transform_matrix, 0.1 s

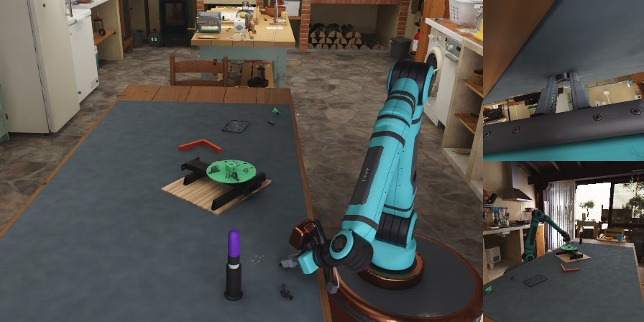R 462 438 15, 64 -52 -57, 64 77 0, 21. Base. Camera 526 1553 846, 6 -90 -43, -100 -7 1
matrix: -0.433 0.638 0.636 0.462 0.364 0.770 -0.525 0.438 -0.825 0.004 -0.566 0.015; gripper: 0.021
base: 0.000 0.000 0.000

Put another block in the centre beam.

matrix: -0.440 0.638 0.632 0.462 0.368 0.770 -0.522 0.438 -0.819 0.003 -0.573 0.016; gripper: 0.011
